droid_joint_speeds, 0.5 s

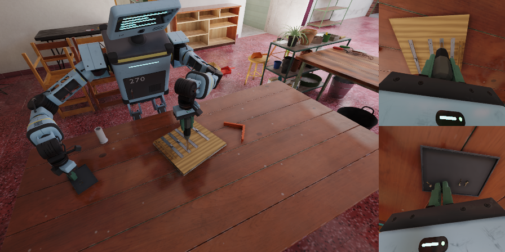R joints 67 64 -46 86 -109 85 -118, 489 -493 16, 0 0 -100, 73 68 0, 6. L joints 105 15 -64 77 73 -108 57, 575 80 195, 0 -1 -100, 1 -100 1, 34. Torso joints 400. Base. Camera 1179 -157 766, -70 29 -66, 40 91 -3

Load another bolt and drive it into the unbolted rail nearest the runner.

[-0.02, 0.01, 0.00, 0.08, -0.01, 0.00, 0.07, 0.94, -0.03, 0.00, -0.01, 0.00, -0.02, 0.03, -0.01, 1.00, 0.000, 0.000, 0.000, 0.000]
